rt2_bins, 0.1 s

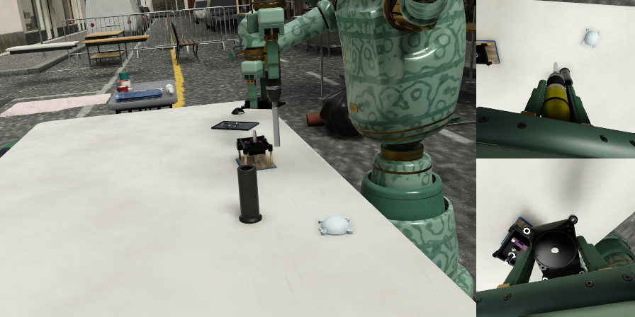R 439 -1 150, 0 0 -100, -58 -81 0, 67. L 481 409 292, 1 0 -100, 18 98 0, 31. Base. Camera 680 1366 428, -11 -95 -31, -99 14 -8

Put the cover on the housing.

0 127 134 128 129 129 159 123 128 128 128 128 128 128 206 128 128 128
